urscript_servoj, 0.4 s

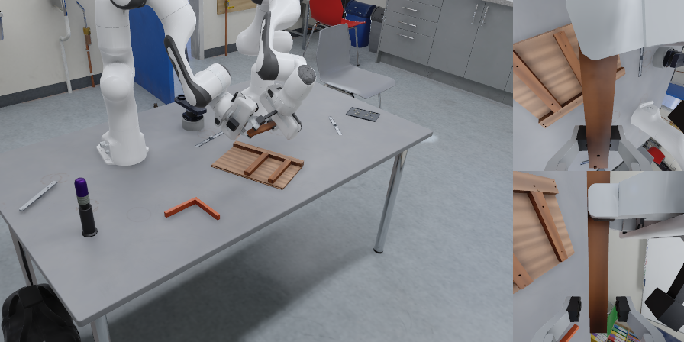R joints 56 1 -17 147 -143 32 78, 466 -63 191, 83 25 -49, 51 0 86, 39. L joints 31 22 3 109 16 77 -64, 474 29 194, -51 0 -86, -86 1 51, 22. Camera 1582 -1088 986, -61 58 -54, 67 74 4
servoj([0.9799, 0.0232, -0.3046, 2.5626, -2.5007, 0.5666, 1.3528]) # right
rq_move(131) # right
servoj([0.5355, 0.3753, 0.0462, 1.9002, 0.2720, 1.3367, -1.1251]) # left
rq_move(186) # left

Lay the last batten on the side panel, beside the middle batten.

servoj([0.9789, 0.0082, -0.3048, 2.5748, -2.4979, 0.5670, 1.3455]) # right
rq_move(107) # right
rq_move(251) # left
